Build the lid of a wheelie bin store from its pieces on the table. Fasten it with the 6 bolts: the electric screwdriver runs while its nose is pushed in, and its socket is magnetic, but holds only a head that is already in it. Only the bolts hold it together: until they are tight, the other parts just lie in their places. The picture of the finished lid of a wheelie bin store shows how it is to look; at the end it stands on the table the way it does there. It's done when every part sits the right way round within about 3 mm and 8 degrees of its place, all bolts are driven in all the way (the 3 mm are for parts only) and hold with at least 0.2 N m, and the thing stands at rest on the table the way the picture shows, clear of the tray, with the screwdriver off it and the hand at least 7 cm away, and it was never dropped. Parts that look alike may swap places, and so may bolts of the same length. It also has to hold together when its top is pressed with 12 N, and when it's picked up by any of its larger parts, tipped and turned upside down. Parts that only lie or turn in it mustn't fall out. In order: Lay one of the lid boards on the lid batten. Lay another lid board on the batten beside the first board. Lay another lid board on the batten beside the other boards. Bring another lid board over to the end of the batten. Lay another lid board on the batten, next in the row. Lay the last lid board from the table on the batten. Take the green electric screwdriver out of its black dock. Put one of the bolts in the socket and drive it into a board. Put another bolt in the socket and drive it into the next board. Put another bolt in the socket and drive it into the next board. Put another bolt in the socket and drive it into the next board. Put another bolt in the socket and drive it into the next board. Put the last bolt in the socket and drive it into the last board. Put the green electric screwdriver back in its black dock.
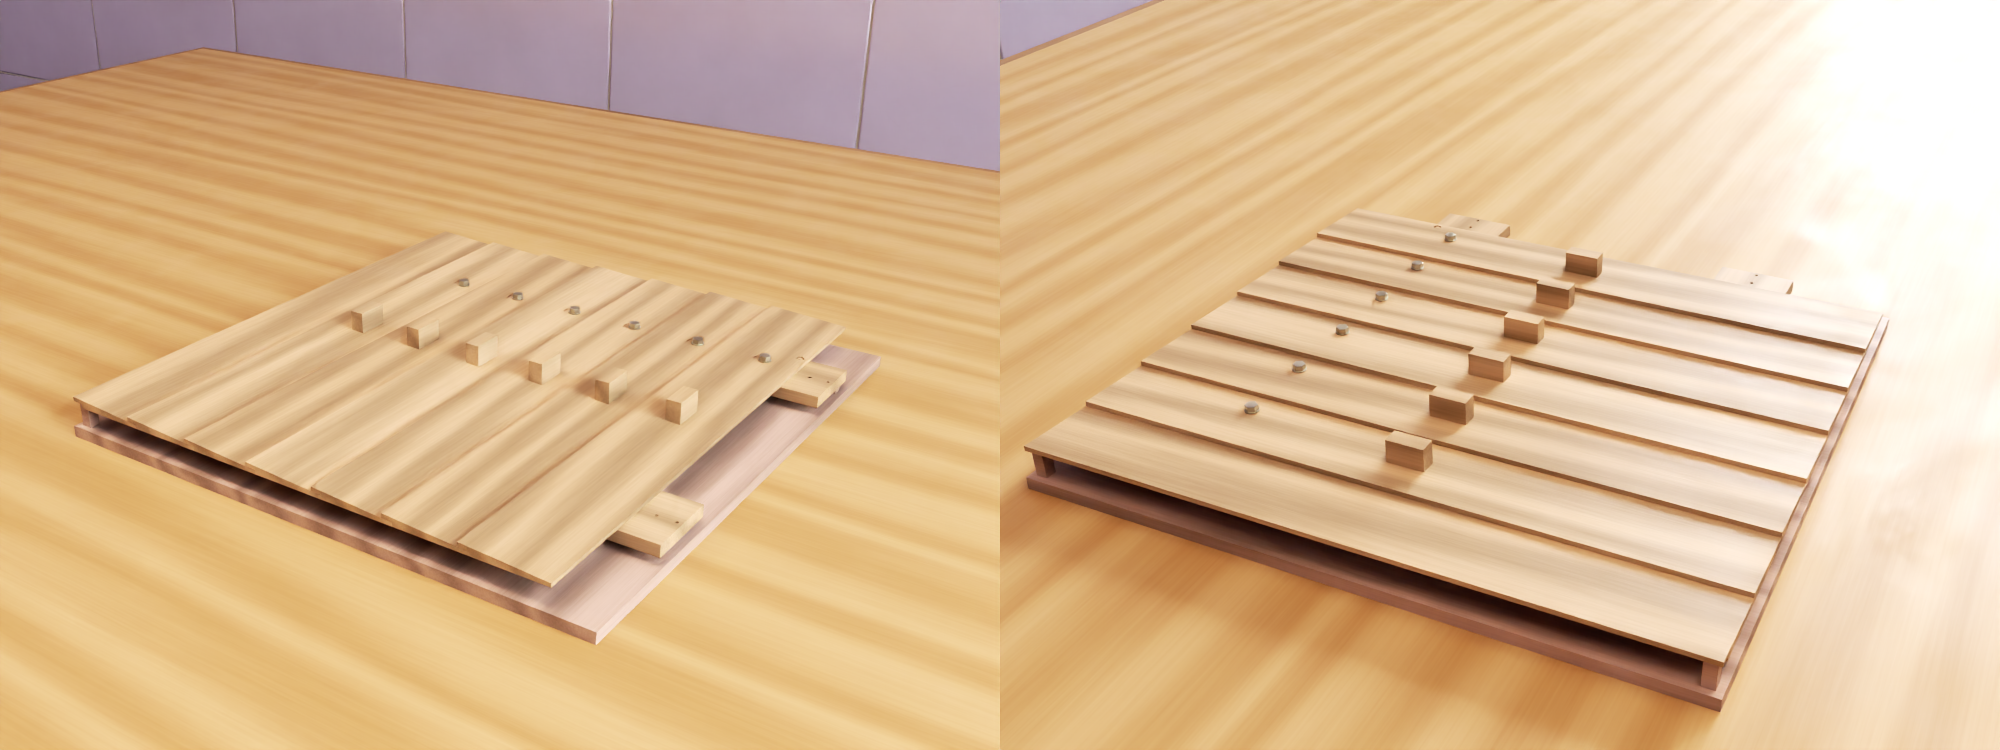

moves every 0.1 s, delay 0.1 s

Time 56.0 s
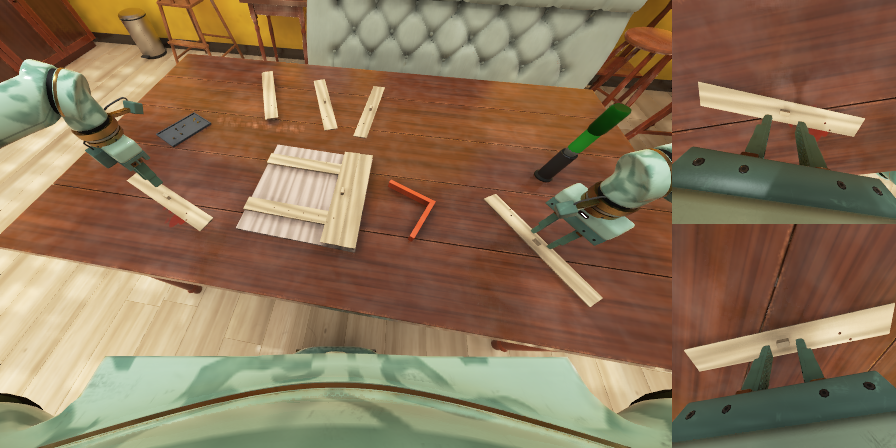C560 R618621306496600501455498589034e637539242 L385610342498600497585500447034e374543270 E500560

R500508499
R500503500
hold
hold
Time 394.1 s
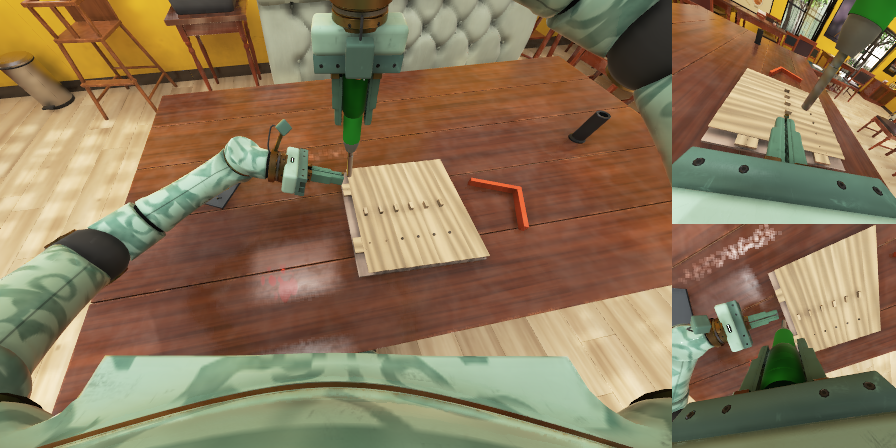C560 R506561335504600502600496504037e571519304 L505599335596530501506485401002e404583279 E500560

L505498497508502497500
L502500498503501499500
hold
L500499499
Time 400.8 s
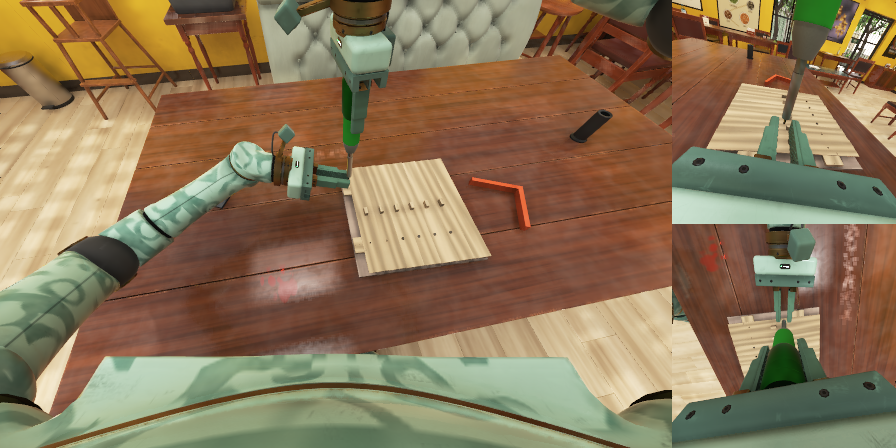C560 R503563333497600501471498596037e571512302 L508598333597525501501500400014e406585277 E500560

hold
hold
R500496499
R500492499
R501489497500502500500
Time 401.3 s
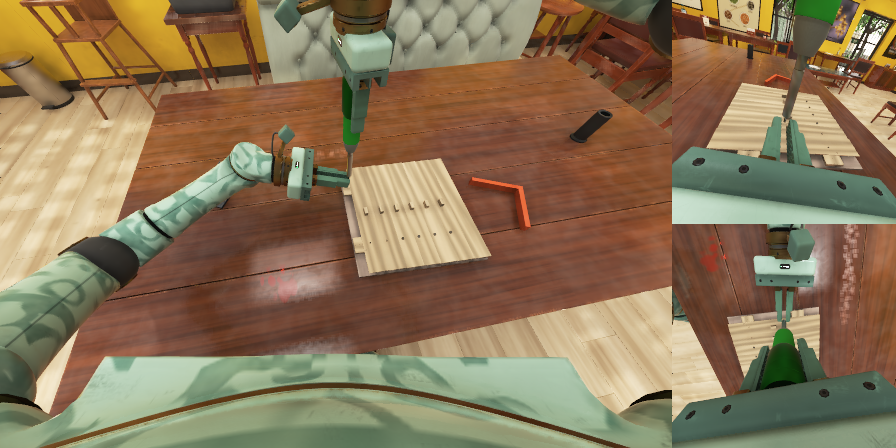C560 R503562333497600501471498596037e571512302 L508598333597525501501500400010e406586277 E500560

R504488494500505500500
R509493489500511500500 L498499500498499501500
R515501481500519500500 L495500500494498503500
R520512473500526500500 L490502500487496505500
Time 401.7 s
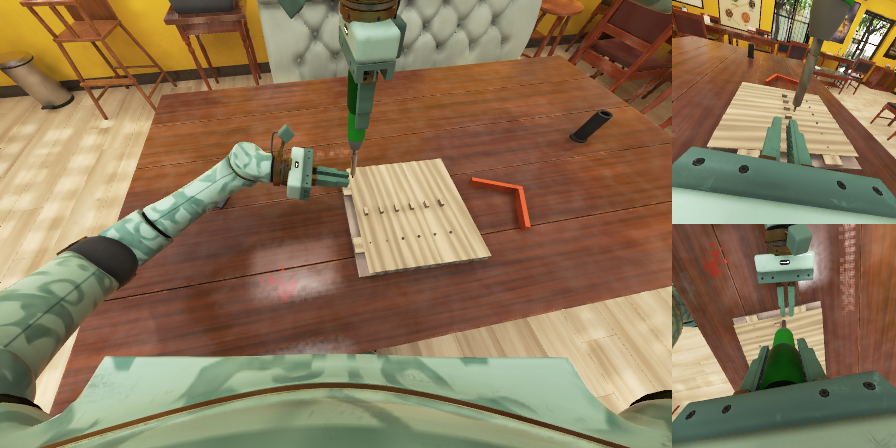C560 R505559330497600502483498598037e573510301 L507598333597526502502498400010e406585277 E500560

R524521467500532500500e534523497 L483504501479494508500
R526526464500534500500 L478505502472491512500
R528526463499534500500 L473506502467488514500
R526525466499530500500 L471507502465485515500
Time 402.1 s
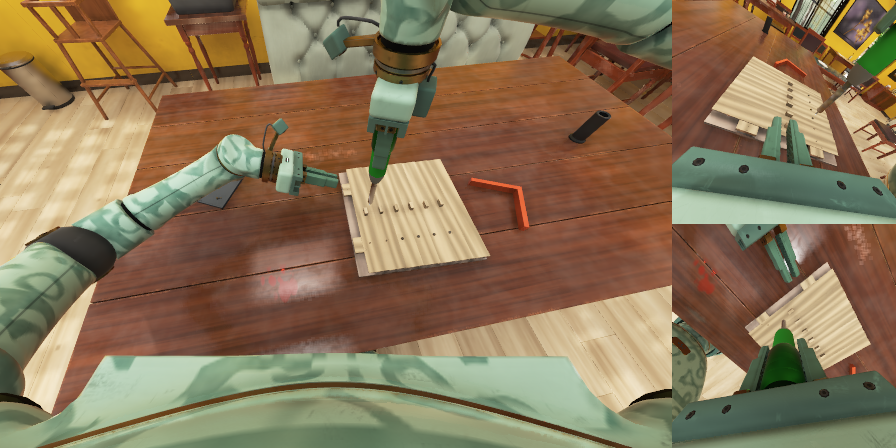C560 R516570319499600504529496596037e587519300 L499601335592539501516466407010e400580279 E500560

R521522471499524500500 L471506502465483515500
R515517479499516499500 L470505502466481515500
R509511488499508499500 L469505502468479516500
R505506494 L469505503469477516500
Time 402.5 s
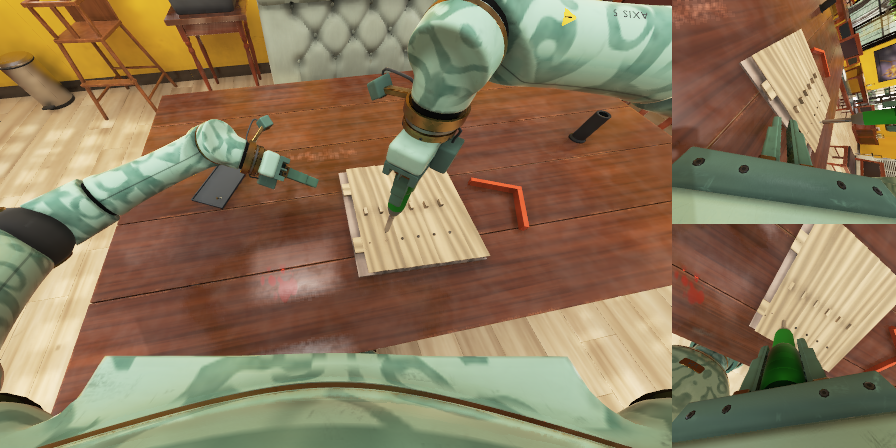C560 R525579309500600504557497582037e598528297 L487604336581558499548433443010e393570280 E500560

L469505502470475515500
L470505502472473515500
L469504502473472516500
L468504502475471516500
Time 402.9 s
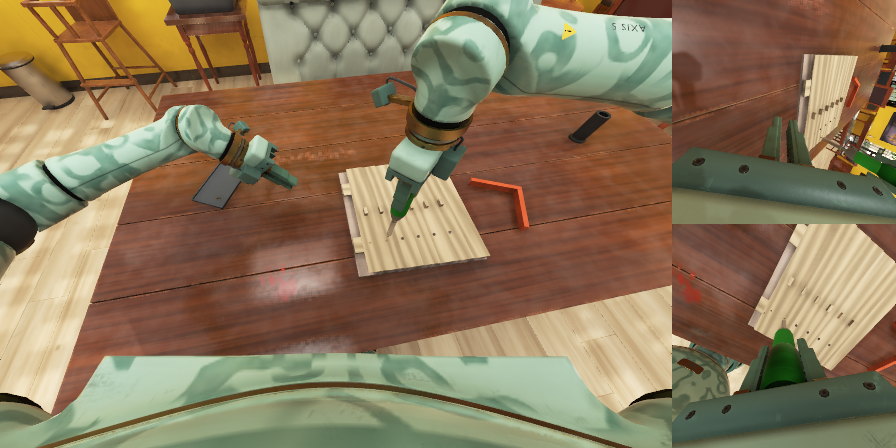C560 R526580309501600503558497582037e600529296 L473607338567574499574433498010e388561281 E500560

L468505502477469515500
L468505502478467515500
L468504502480467516500
L469503501483466516500
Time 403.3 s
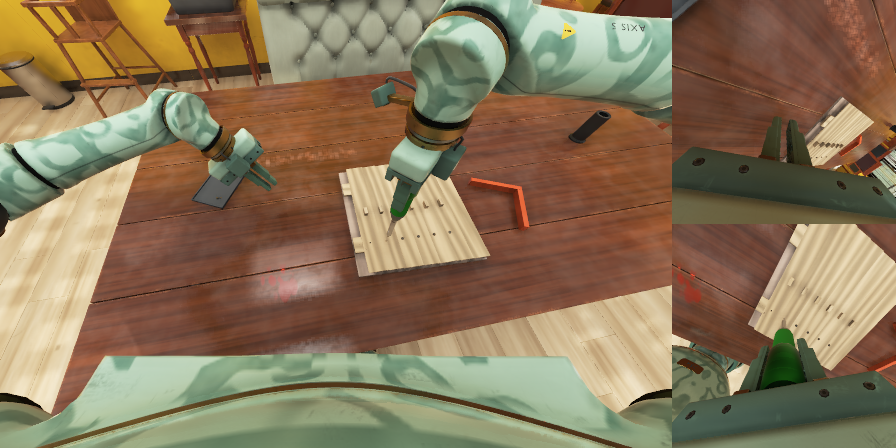C560 R526580309501600503558497582037e599529296 L458610339550587499574458554010e386554281 E500560

L469502501485465515500
L469502501487464515500
L468503501489463516500
L468503502491463516500
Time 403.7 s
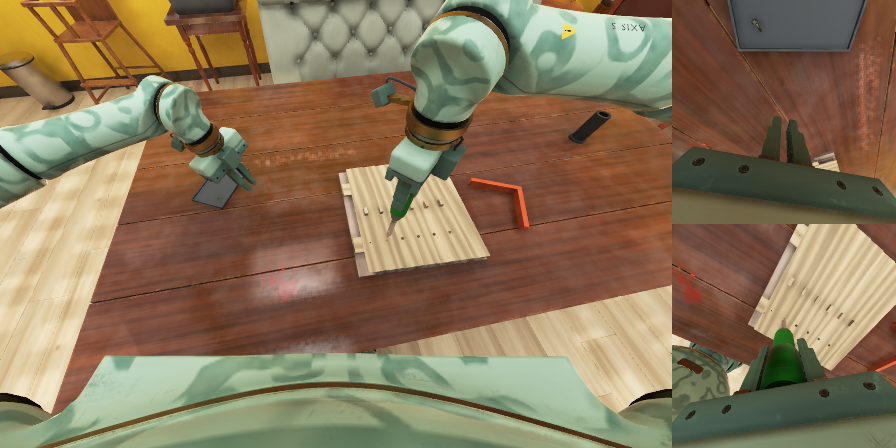C560 R526580309501600503558497582037e599529296 L444612340530595500540487591010e384550281 E500560

L469504501493463515500
L471505501495467513500
L472508500497473511500
L476512501499481508500
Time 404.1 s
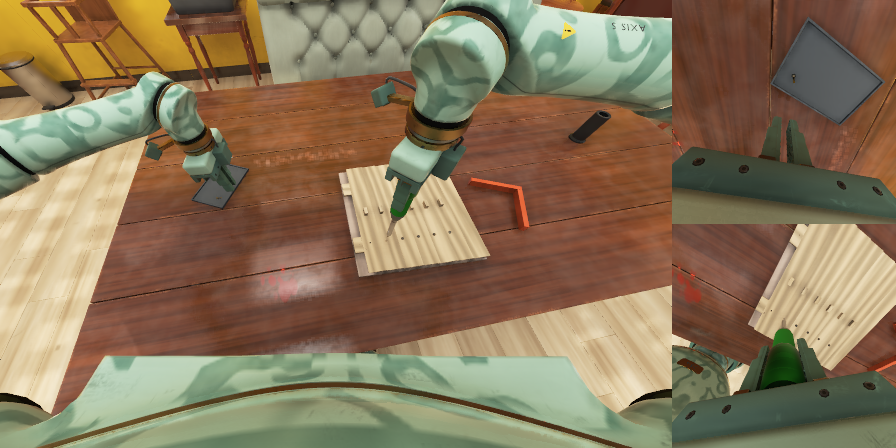C560 R526580309501600503558497582037e599529296 L430614340510599501490500600010e384548282 E500560

L481515501500490505500
L487514501
L492509501500499501500
L497504500500500500500
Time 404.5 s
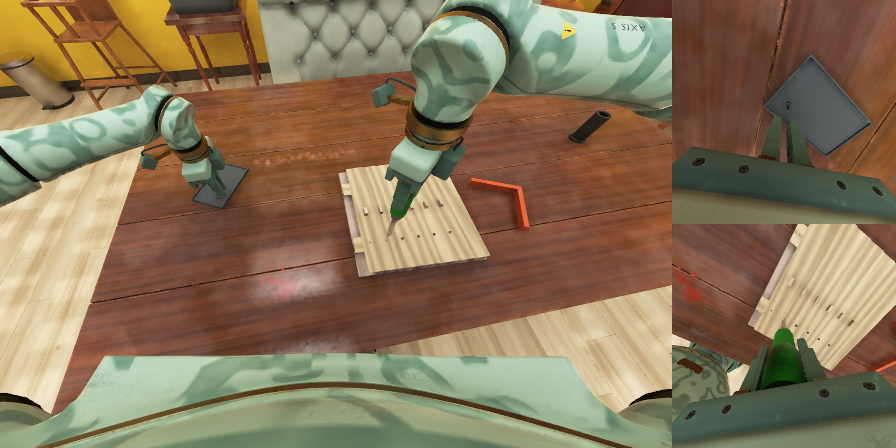C560 R526580309501600503558497582037e599529296 L422620340504600501477500597010e384549281 E500560

L499502499
hold
hold
hold
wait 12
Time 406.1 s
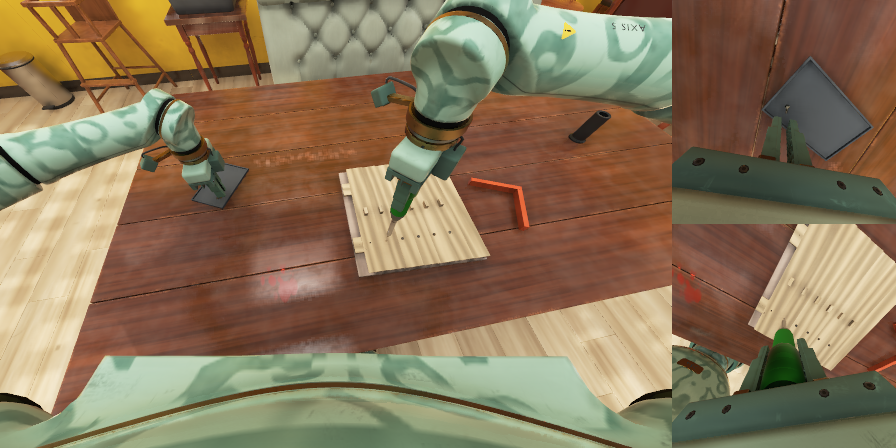C560 R526580309501600503558497582037e599529296 L422621340504600501477500597010e384550280 E500560

hold
hold
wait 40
R500502499 L498501499500498500500
R500507500 L495504499500495500500
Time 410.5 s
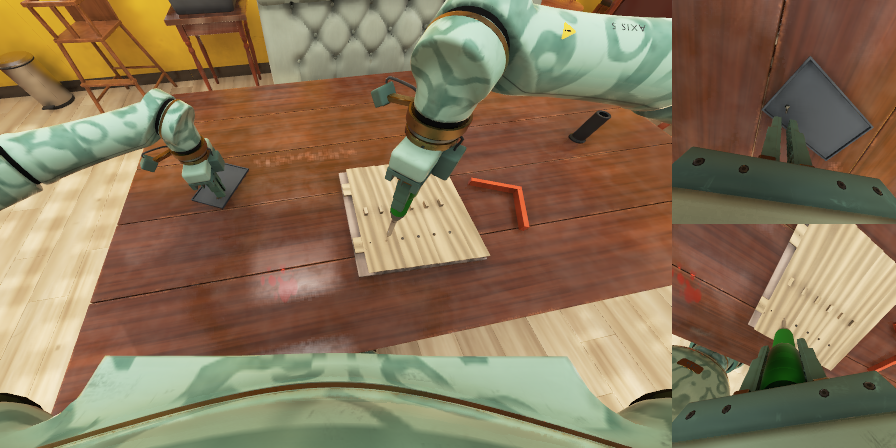C560 R526580309501600503558497582037e599529296 L422621340504600501476500597010e384550280 E500560

R500510500 L492507499500492500500
R501511500 L491510498500491500500
R501508499 L494509498500493500500
R500505499 L497506499
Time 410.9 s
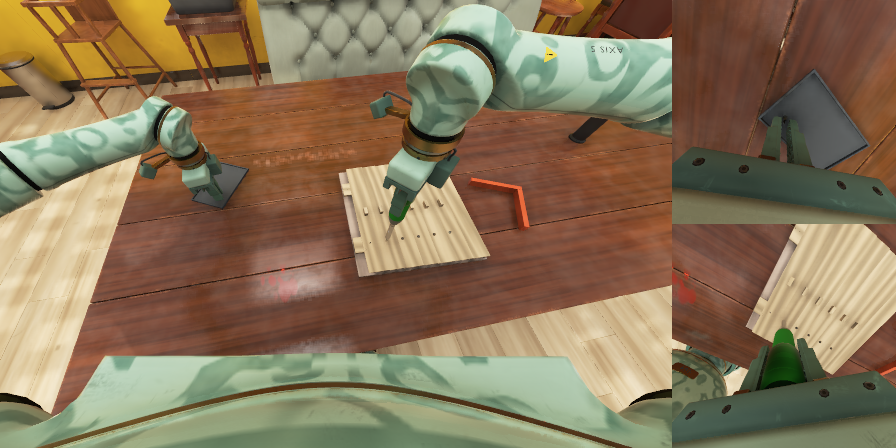C560 R526585309501600503558497582037e600532296 L418625339504600501466500594010e383552279 E500560

R500502500 L499503500
R501500501 L500501500500500500497
hold
R498499500
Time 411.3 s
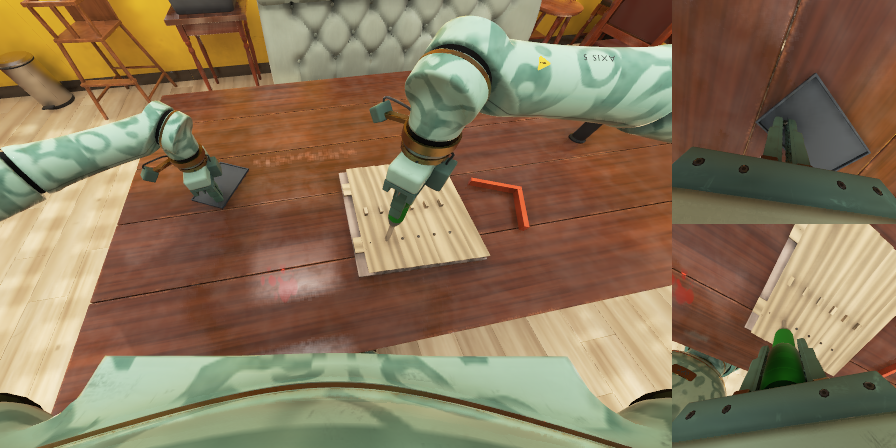C560 R526586309500600503558498582037e600533296 L418626340504600501464500593006e383553279 E500560

R498499499501500500500
R500499497 L500500499500500500497
R502499498
R503499501
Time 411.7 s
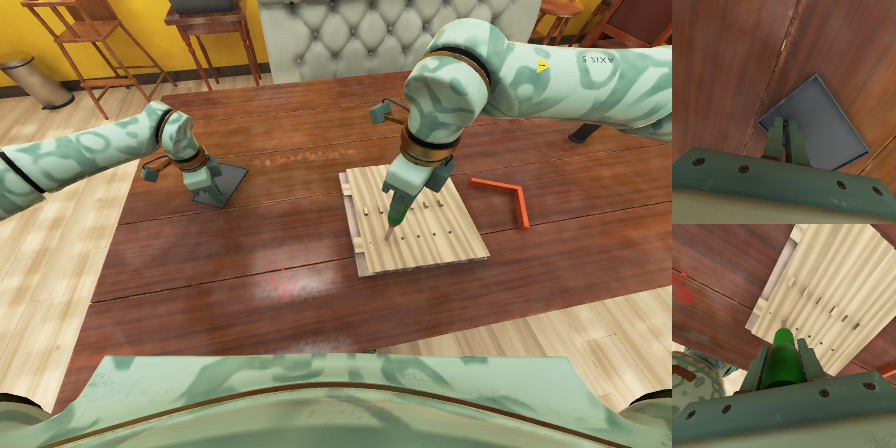C560 R526587308500600504558497582037e600533296 L418626339504600501464500593006e383553279 E500560

R501499502
R497498501
R497498499 L498499500
R499499499 L496498501
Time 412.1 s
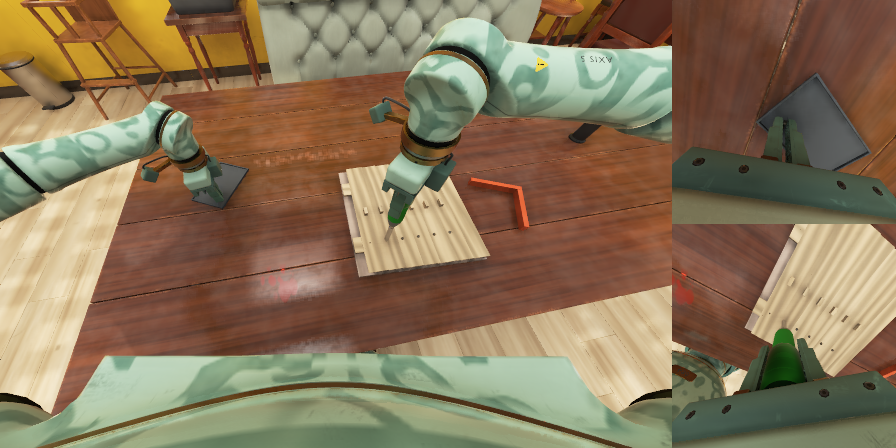C560 R526587309501600503558497582037e600533296 L418626339504600501464500593006e383553279 E500560

R501499499 L496498501
R501499499501500501500 L498498500500500500504
L499499500
hold
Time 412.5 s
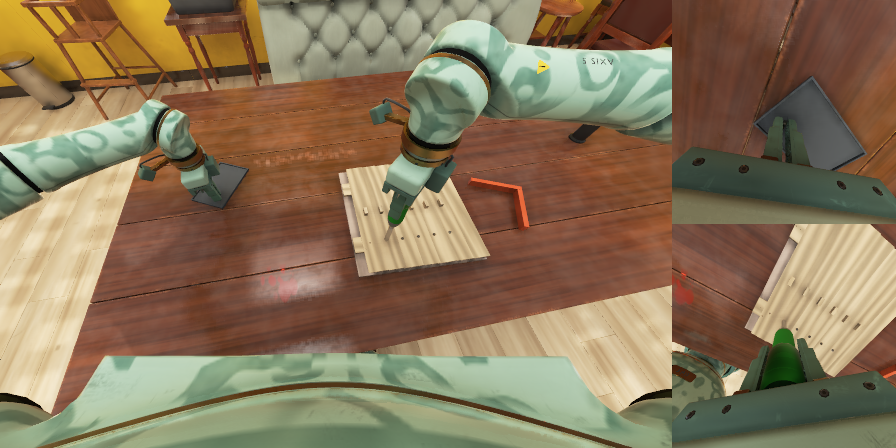C560 R526587309500600503558497582037e600533296 L417626340504600501464500593010e383552279 E500560

hold
hold
hold
hold
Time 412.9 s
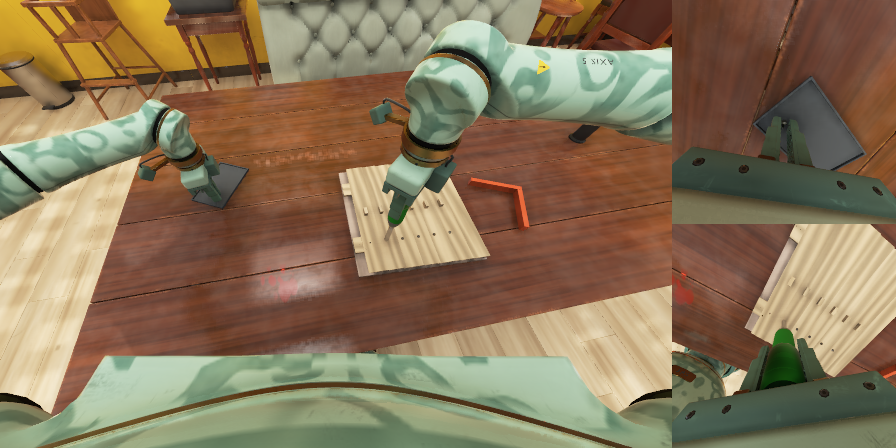C560 R526587309500600503558497582037e600533296 L416626340504600501464500593010e383552279 E500560

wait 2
L501498499
L501495499
L503491501
L507489503
L509490503
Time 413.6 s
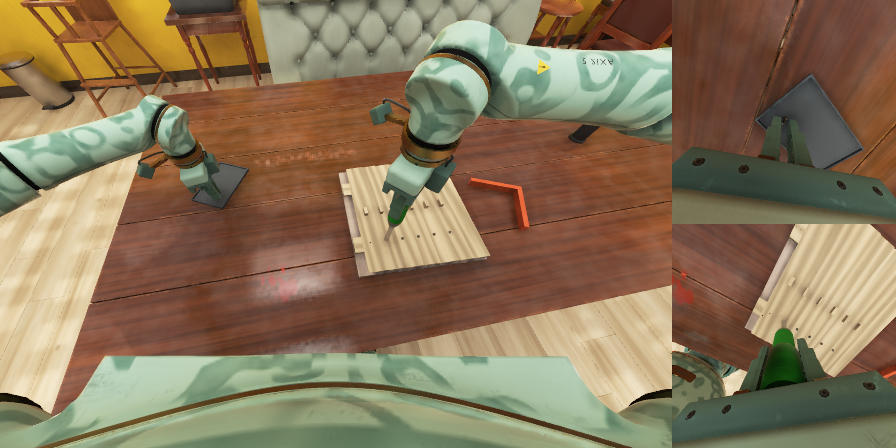C560 R526587309500600503558497582037e600533296 L418623340504600501464500593010e383552279 E500560

L508493502
L505496501
hold
hold
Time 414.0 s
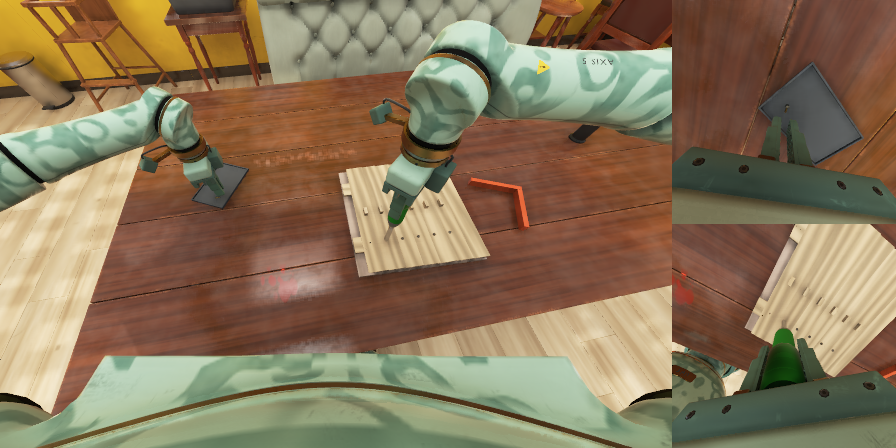C560 R526587309500600503558497582037e600533296 L420621341503600501464500593010e384551281 E500560

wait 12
R500500500
R500502499
R500503499
hold
hold
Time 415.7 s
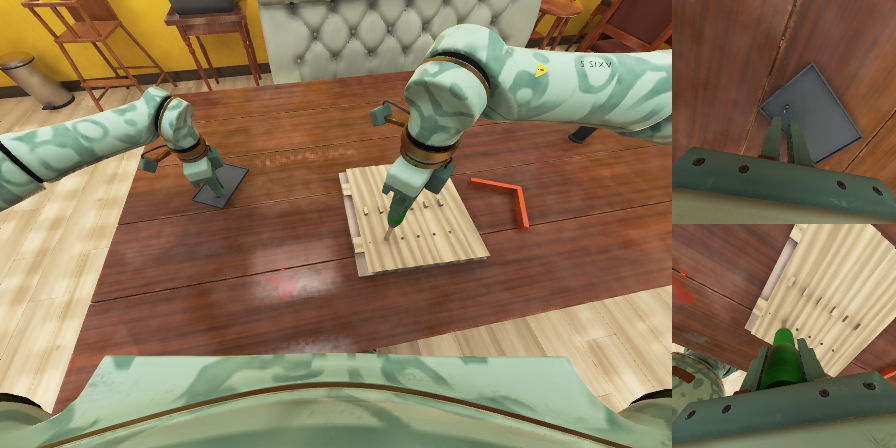C560 R526587309500600504558497582037e600534296 L420621341504600501464500593010e384551281 E500560

R501502500
R501503500
hold
hold
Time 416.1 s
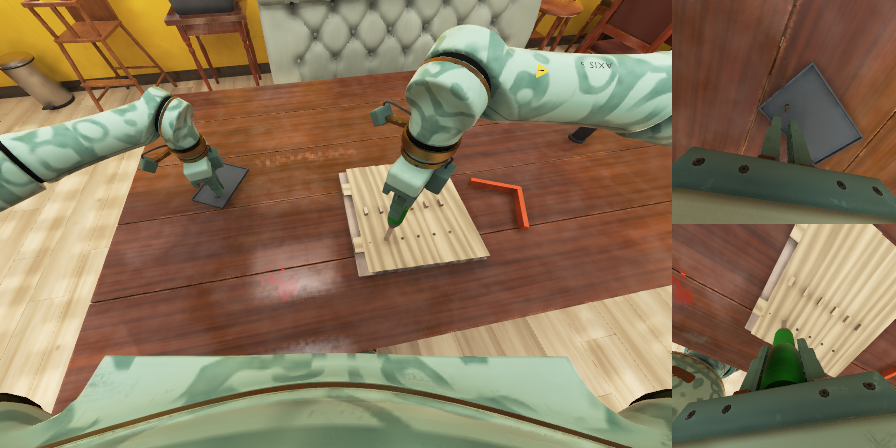C560 R526588309500600503558497582037e600534296 L420621341504600501464500593010e384551281 E500560

L500499500
hold
hold
R500503500
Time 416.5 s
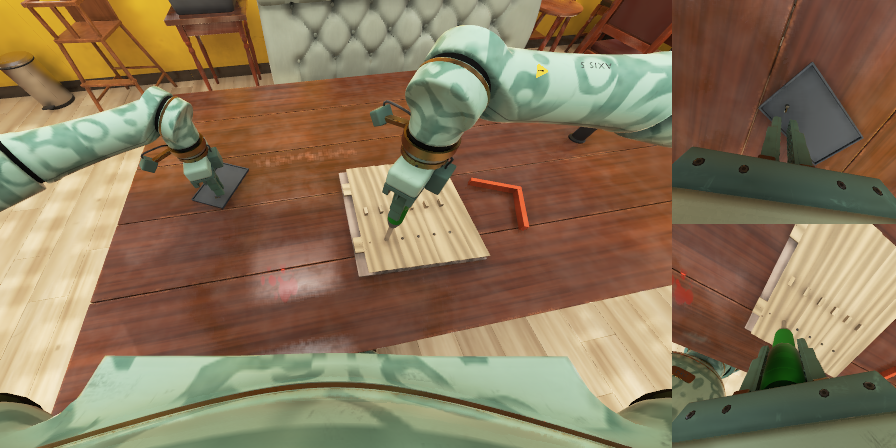C560 R526588309500600503558497582037e600534296 L420621341504600501464500593010e384551281 E500560

hold
hold
hold
hold
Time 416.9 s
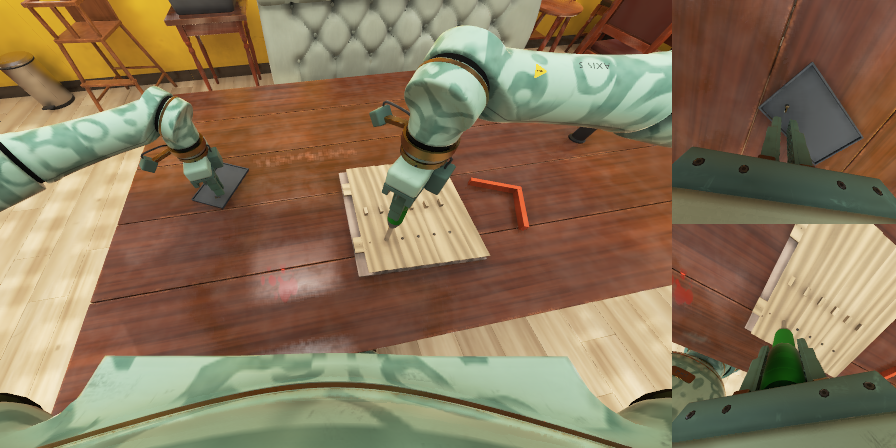C560 R526588309500600503558497582037e600534296 L420621341504600501464500593010e384551281 E500560

R500503499
hold
hold
R501502500
